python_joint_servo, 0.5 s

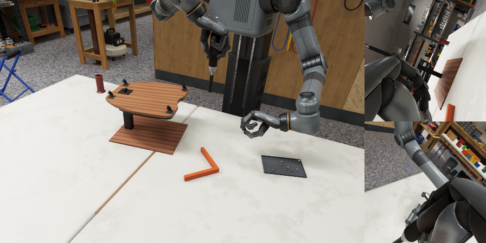R joints 74 12 -43 78 99 -92 -50, 481 160 1136, -6 1 -100, -60 80 4, 18, tips 8 28 122, 25 64 124, 6 61 124, -14 43 56. L joints -10 31 14 94 106 -81 -115, 454 302 864, 51 -46 -72, 7 86 -50, 0, tips 17 -41 107, 24 -51 109, 6 -44 67, -13 -42 59. Torso joints 740. Base. Camera 1197 638 1406, -64 -55 -54, -66 75 2
right.servo_j([1.293, 0.212, -0.756, 1.355, 1.736, -1.611, -0.877])
right.gripper.move(0.018)
right.move_thumb(0.008, 0.028, 0.122)
right.move_index(0.025, 0.064, 0.124)
right.move_middle(0.006, 0.061, 0.124)
right.move_ring(-0.014, 0.043, 0.056)
left.servo_j([-0.169, 0.538, 0.240, 1.638, 1.843, -1.411, -2.015])
left.gripper.move(0.000)
left.move_thumb(0.017, -0.041, 0.107)
left.move_index(0.024, -0.051, 0.109)
left.move_middle(0.006, -0.044, 0.067)
left.move_ring(-0.013, -0.042, 0.059)
torso.move(0.740)
base.move(0.000, 0.000, 0.000)

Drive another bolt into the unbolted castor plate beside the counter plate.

right.servo_j([1.293, 0.214, -0.755, 1.358, 1.737, -1.612, -0.874])
right.gripper.move(0.003)
right.move_thumb(0.017, 0.063, 0.107)
right.move_index(0.023, 0.045, 0.117)
right.move_middle(0.006, 0.045, 0.116)
right.move_ring(-0.013, 0.043, 0.056)
left.servo_j([-0.130, 0.433, 0.260, 1.682, 2.023, -1.556, -2.196])
left.move_thumb(0.019, -0.044, 0.106)
left.move_index(0.024, -0.048, 0.107)
left.move_middle(0.006, -0.044, 0.066)
